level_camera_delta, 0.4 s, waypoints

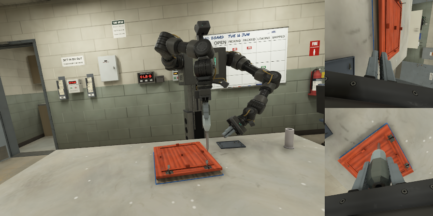R 187 161 682, 1 100 1, -27 1 -96, 34. L 341 336 857, -84 46 -29, -52 -83 19, 6. Base. Camera 428, -1 16 99, 100 9 0

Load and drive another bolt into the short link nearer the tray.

R470526451499500500490 L521504514579448497502 B500500500
